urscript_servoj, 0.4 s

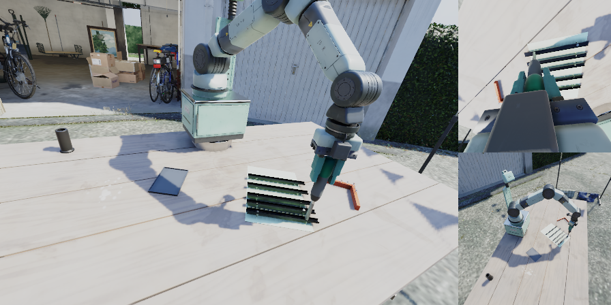R joints -16 53 -11 77 12 50 33, 579 69 169, 1 1 -100, -53 -85 -1, 34. Camera 861 -373 451, -77 43 -47, 43 90 11
servoj([-0.2846, 0.9291, -0.1998, 1.3490, 0.2144, 0.8788, 0.5812])
rq_move(163)

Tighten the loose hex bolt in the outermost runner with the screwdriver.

servoj([-0.2828, 0.9386, -0.1974, 1.3598, 0.2159, 0.8569, 0.5781])
rq_move(254)
